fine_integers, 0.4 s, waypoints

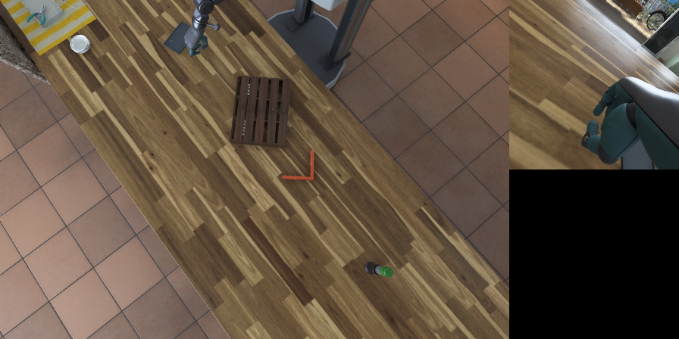R 622 -39 68, -12 10 -99, 99 4 -11, 0, tips 18 35 104, 19 60 104, 6 36 87, -8 31 78, -18 32 70. Base. Camera 926 781 1434, -11 -17 -98, -79 61 -2
62235,-3913,6754,-20761,-21453,131,0,1760,3489,10372,1875,6043,10423,647,3615,8694,-843,3117,7795,-1803,3243,7019,0,0,0

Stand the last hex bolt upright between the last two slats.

63561,-8515,6114,-24943,-16483,-583,71,1780,3552,10453,1906,6042,10448,645,3602,8689,-914,3071,7739,-1774,3266,6958,-22,-30,-2
